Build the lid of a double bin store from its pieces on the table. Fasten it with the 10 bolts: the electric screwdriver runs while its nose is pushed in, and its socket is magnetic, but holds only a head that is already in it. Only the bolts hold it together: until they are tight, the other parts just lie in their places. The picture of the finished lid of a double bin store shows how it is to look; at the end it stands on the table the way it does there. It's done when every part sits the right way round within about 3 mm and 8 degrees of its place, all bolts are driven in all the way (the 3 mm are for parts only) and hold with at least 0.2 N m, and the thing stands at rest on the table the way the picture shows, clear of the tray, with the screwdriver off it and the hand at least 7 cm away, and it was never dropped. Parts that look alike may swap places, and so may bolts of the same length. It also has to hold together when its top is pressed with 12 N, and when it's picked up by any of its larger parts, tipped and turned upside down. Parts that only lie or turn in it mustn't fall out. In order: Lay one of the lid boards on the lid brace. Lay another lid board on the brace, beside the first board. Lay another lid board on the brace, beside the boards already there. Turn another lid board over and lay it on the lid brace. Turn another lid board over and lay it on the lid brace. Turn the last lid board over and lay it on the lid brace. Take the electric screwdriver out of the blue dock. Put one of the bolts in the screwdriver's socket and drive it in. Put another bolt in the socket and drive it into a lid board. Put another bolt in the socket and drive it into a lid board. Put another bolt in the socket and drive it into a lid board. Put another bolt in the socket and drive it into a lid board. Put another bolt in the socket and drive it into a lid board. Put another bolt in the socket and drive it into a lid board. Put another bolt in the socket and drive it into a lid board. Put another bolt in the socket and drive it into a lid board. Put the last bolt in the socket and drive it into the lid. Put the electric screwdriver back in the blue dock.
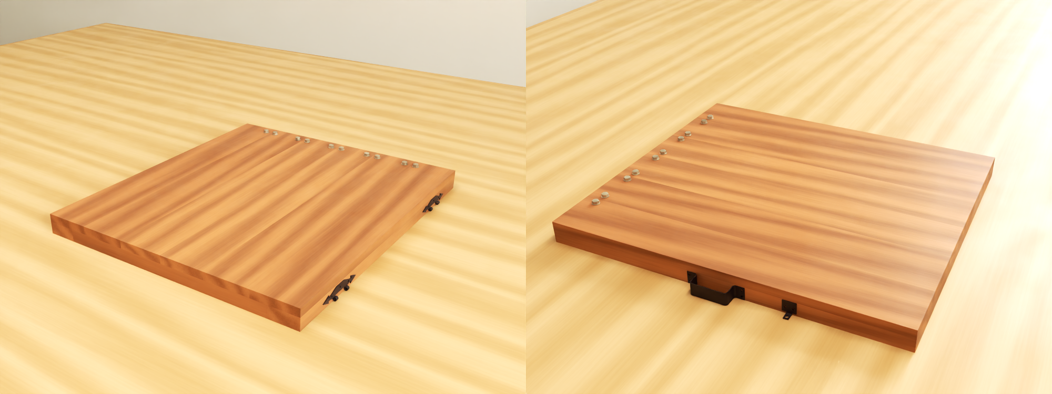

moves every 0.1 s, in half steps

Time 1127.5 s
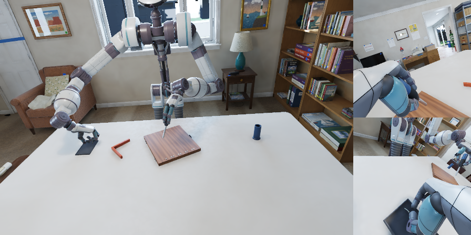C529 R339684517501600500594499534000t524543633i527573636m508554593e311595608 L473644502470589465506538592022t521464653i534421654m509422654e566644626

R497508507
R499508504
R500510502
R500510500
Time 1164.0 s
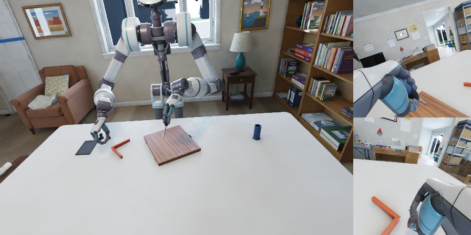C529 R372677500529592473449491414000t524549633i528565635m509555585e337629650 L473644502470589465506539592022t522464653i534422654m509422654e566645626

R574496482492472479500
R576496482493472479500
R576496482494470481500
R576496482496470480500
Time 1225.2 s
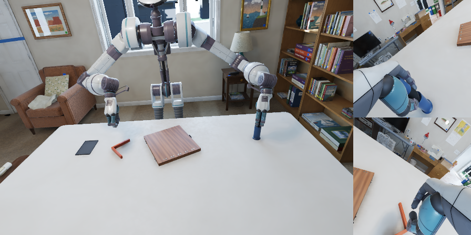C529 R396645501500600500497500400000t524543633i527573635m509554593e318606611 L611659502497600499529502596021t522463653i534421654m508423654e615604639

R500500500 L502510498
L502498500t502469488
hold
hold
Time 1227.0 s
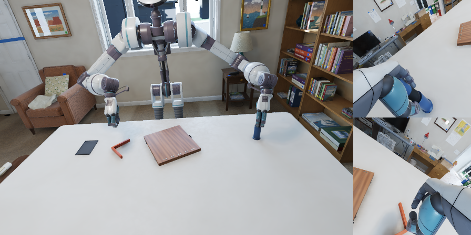C529 R396645501500600500497500400000t524543633i527573635m509554593e318606611 L611659502498600499529501596042t522473653i533409654m508412654e615604639

Li500493500m500492500
Li500499500
Li500501500
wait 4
L498496500
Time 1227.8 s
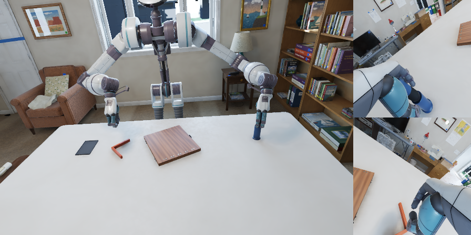C529 R396645501500600500497500400000t524543633i527573635m509554593e318606611 L611659502498600499529501596052t521478653i533406654m509406654e615604639

L498490500
L500468500
L500446500
L500430498
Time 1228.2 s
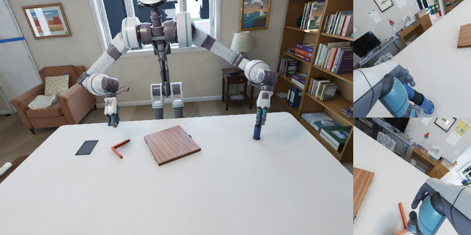C529 R396645500500600500497500400000t524543633i527573635m509554593e318606611 L611652502498600499529501596052t521478653i533406654m508406654e617601639

L498426500
L498422498
L500428500
L502440500
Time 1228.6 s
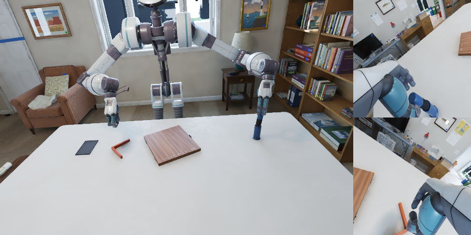C529 R396645501500600500497500400000t524543633i527573635m509554593e318606611 L611636502498600499529501596052t521478653i533406654m508406654e621595639

L502456502
L500476500
hold
hold
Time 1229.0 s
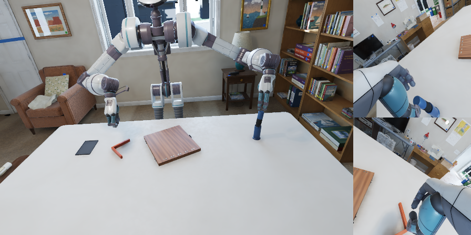C529 R396645501500600500497500400000t524543633i527573635m509554593e318606611 L611630502498600500529501596052t521478653i533406654m508406654e622593638

L502500500
hold
hold
hold
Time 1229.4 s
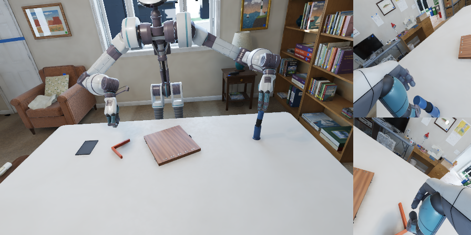C529 R396645501500600500497500400000t524543633i527573635m509554593e318606611 L611630502498600500529501596052t521478653i533406654m508406654e622593638

hold
hold
hold
hold
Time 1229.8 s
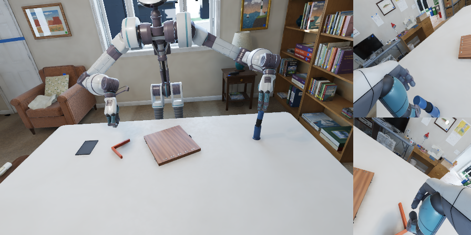C529 R396645501500600500497500400000t524543633i527573635m509554593e318606611 L611630502498600500529501596052t521478653i533406654m508406654e622593638

done
